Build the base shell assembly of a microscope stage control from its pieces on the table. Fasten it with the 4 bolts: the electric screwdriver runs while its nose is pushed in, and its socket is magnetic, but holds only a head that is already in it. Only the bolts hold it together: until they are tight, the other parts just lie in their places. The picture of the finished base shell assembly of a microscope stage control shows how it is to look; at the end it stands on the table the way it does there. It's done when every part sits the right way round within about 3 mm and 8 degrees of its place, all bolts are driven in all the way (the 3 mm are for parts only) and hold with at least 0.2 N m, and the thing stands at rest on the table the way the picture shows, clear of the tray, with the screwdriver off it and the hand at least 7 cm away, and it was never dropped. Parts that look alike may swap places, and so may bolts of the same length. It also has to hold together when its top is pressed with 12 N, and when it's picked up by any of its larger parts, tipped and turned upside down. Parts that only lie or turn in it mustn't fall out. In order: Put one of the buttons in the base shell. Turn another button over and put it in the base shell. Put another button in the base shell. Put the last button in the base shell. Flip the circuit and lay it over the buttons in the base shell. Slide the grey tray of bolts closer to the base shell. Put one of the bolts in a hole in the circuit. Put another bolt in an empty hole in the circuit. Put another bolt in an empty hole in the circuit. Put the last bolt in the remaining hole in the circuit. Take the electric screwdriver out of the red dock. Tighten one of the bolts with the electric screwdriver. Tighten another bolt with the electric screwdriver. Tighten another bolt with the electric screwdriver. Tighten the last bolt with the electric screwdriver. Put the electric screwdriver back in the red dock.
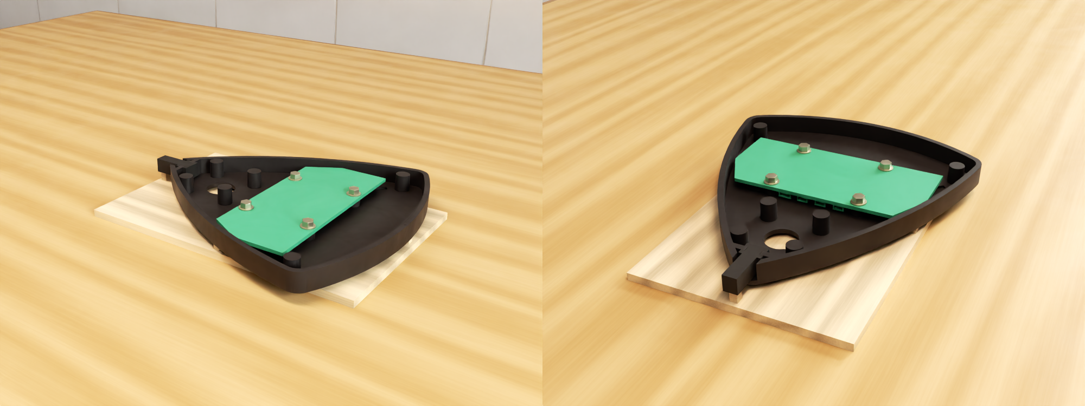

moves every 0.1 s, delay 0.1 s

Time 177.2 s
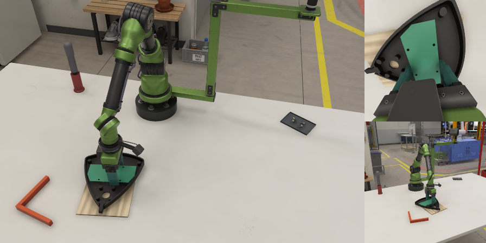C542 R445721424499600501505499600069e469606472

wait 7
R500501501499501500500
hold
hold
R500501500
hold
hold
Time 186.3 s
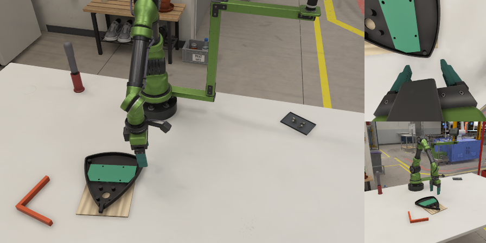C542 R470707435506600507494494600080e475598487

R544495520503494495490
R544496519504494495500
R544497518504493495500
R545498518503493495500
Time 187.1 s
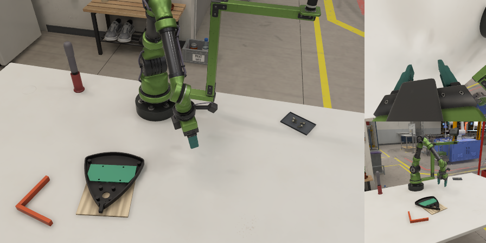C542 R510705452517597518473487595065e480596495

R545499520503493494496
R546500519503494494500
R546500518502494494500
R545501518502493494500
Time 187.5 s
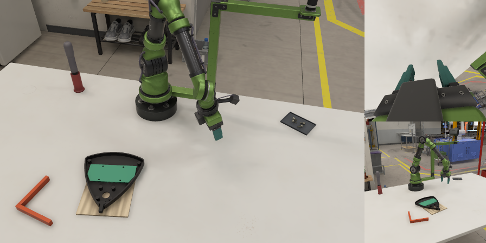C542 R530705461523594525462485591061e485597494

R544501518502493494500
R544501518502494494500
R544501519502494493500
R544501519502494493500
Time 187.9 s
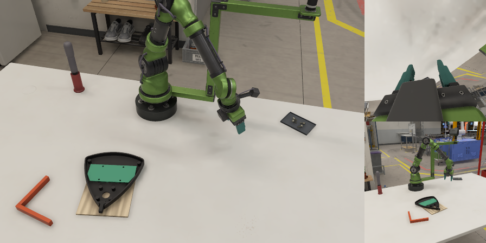C542 R548705469527592529453486587061e491599490

R545501519502494493500
R544502519502494494500
R543502519501495494500e516512487
R544503519501495493500
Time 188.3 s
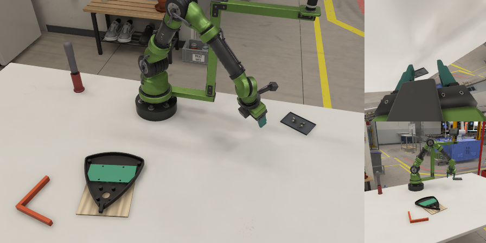C542 R570706479533587536442488581061e499603486

R545504519501495493500e518517483
R546503519501495493500e519520481
R546502517501495493500e520522483
R546503518501495494500e521525483
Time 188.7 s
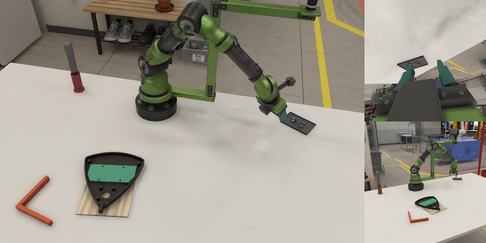C542 R590707488538583541435493576061e507611479

R546505518501495494500e522529482
R545506516501496493500e522532484
R544508516501496493500e523534487
R540511515500497495500e523535492
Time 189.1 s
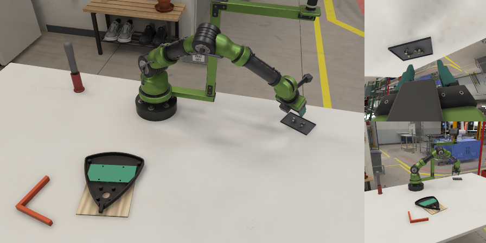C542 R610710496543578545429498571061e517623472

R534514513500498497500e522533496
R523516509500499498500e516527497
R512517504
R505511501e503512496
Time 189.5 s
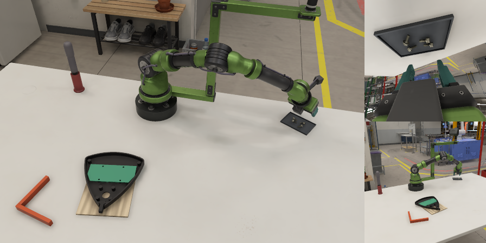C542 R623716502544576547427500568061e527638470

R501505500
hold
hold
hold
hold
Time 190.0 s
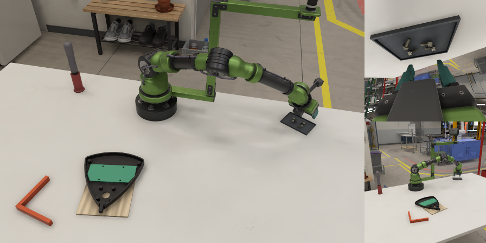C542 R623718502545576547427500569061e528641469

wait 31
R500502500
R500506501
R500508501500499500500
R500507501
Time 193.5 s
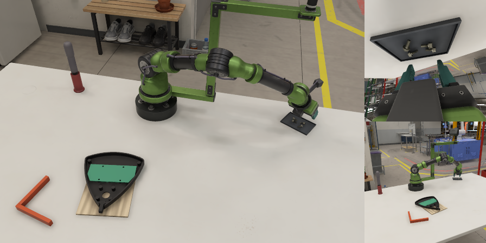C542 R623719502545576547427500569061e528641469

R500505500
R500504500
R499502498
R497501496
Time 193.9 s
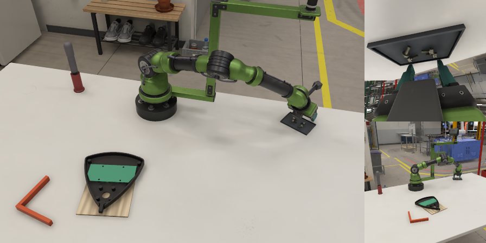C542 R623722502544576547427500568061e529643469

R495501495
R495502495
R493503493
R490503489499500501500
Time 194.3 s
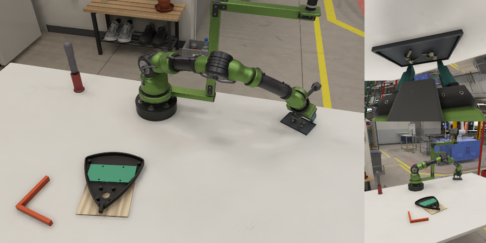C542 R622722501545576548427500568061e528643468

R487504486
R486505484
R485506481
R484507480
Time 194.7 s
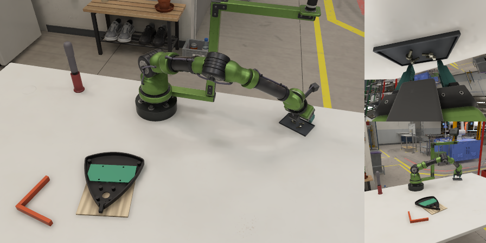C542 R619721499545575548427501568061e525642465

R485507482
R485507483
R485507482
R485507482
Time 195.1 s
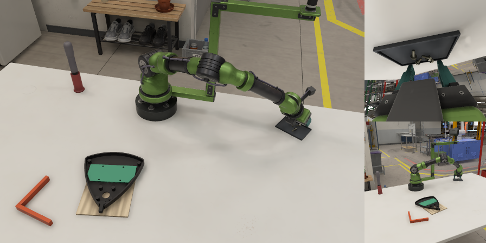C542 R615721493545575548427501568061e520641462

R484507482
R484507482
R485507482
R485507482
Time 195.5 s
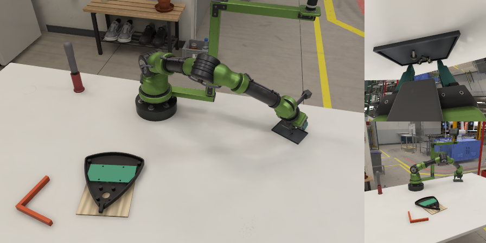C542 R610721488545575548427501568061e516640459

R485507482
R484507482
R484507482
R484507482
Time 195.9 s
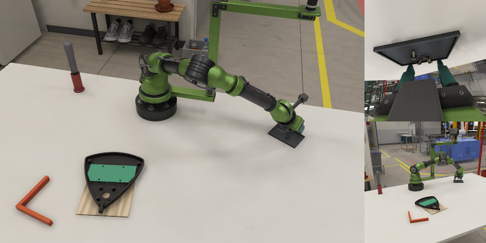C542 R605721483545575548427501568061e512639456

R485507482
R485507482
R484507482
R484507482
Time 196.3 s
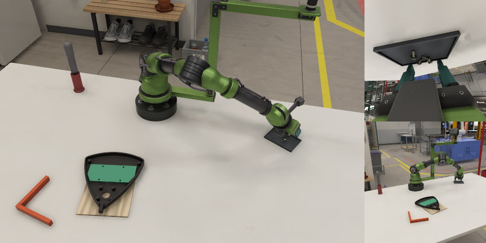C542 R601721479545575549426501568061e508639454

R484507482
R484507482
R484507482
R484507482
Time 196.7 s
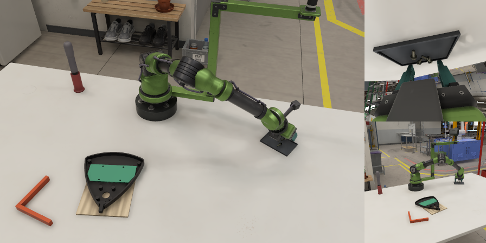C542 R596721473545575549427501568061e504638452

R484507481
R484507482
R484507482
R485507482
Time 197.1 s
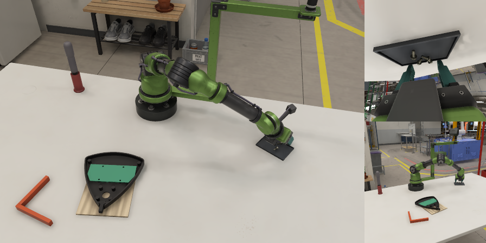C542 R592721468545575549426501568061e500638450

R485507483
R486507484
R486507484
R487507485
